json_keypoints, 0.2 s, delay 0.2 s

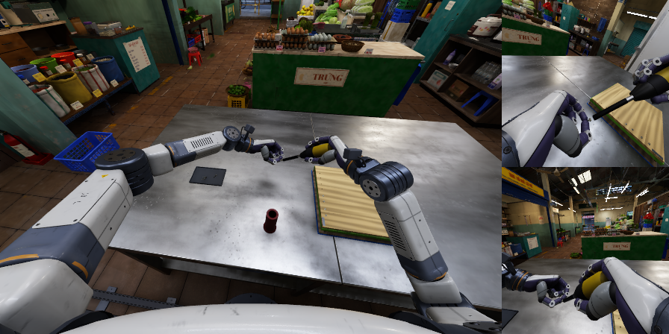R 531 -193 226, 44 61 -66, 90 -29 34, 27, tips 16 24 124, 24 65 125, 6 67 125, -10 43 56, -22 42 51. L 590 -118 121, -50 -64 -58, -79 62 0, 0, tips 18 -41 105, 19 -54 107, 7 -45 65, -10 -42 57, -22 -41 52. Base. Head 0 48. Camera 129 0 602, 67 0 -74, 0 -100 0
{"right": {"points": [478.0, -266.1, 305.0, 509.9, -186.7, 217.7, 551.9, -200.1, 233.4], "thumb": [15.5, 24.1, 124.1], "index": [23.7, 65.2, 125.5], "middle": [5.6, 66.5, 125.4], "ring": [-10.1, 43.5, 55.8], "little": [-21.6, 41.6, 51.0]}, "left": {"points": [650.7, -40.8, 189.7, 582.3, -112.0, 120.7, 598.1, -124.3, 120.7], "thumb": [17.7, -40.6, 105.5], "index": [18.9, -53.5, 107.4], "middle": [6.6, -44.6, 64.6], "ring": [-10.0, -42.0, 57.4], "little": [-21.6, -41.1, 52.1]}, "base": [0.0, 0.0, 0.000], "head": [0.001, 0.837]}

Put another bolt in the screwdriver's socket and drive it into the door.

{"right": {"points": [477.5, -266.1, 306.0, 516.2, -189.0, 221.1, 544.6, -198.0, 231.8], "thumb": [18.1, 53.0, 114.1], "index": [21.4, 53.2, 122.0], "middle": [5.6, 52.6, 119.5], "ring": [-10.2, 43.6, 55.6], "little": [-20.9, 40.8, 51.8]}, "left": {"points": [644.8, -45.2, 198.2, 580.4, -113.2, 122.6, 596.7, -124.7, 121.7], "thumb": [17.9, -43.6, 103.5], "index": [19.5, -51.3, 105.9], "middle": [6.6, -44.7, 64.6], "ring": [-10.0, -41.6, 57.3], "little": [-21.2, -40.9, 52.2]}, "base": [0.0, 0.2, 0.000]}
